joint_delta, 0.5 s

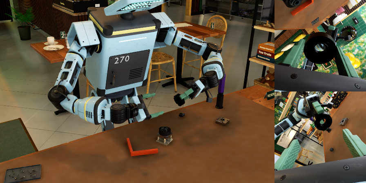R joints 59 41 -54 92 143 -51 -48, 479 -70 223, 0 100 -3, 75 -2 -66, 88. L joints 81 47 -79 96 142 -42 48, 484 71 215, 0 -95 -32, 63 -25 74, 59. Torso joints 465. Camera 1559 -826 870, -78 47 -40, 52 86 -1

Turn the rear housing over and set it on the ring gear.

R501472494496495518500500 L321381679447535487420490
